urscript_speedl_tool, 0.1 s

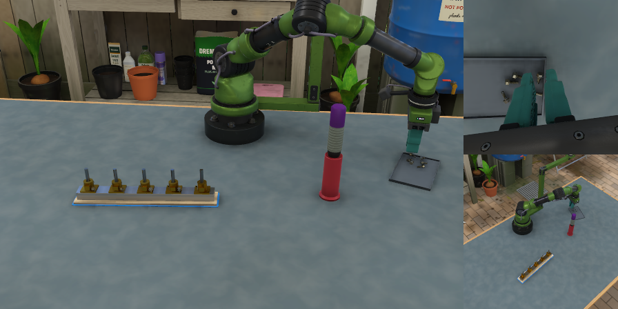R 456 631 1145, 3 99 10, 27 -11 96, 15. Camera 668, 0 50 87, 100 1 0

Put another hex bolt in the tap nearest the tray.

speedl(in_tool([-0.002, -0.006, -0.035, 0.00, 0.05, -0.45]), a=5)
rq_move(222)
